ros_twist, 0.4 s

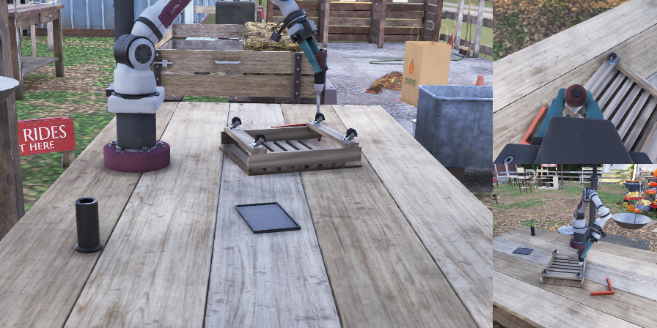R 493 233 226, 46 -34 -82, -59 -81 0, 29. Camera 271 -1607 475, 1 96 -28, 100 0 2

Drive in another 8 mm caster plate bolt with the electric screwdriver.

twist: {linear: {x: -0.002, y: -0.005, z: -0.029}, angular: {x: 0.00, y: 0.00, z: 0.00}}
gripper: {position: 0.000}
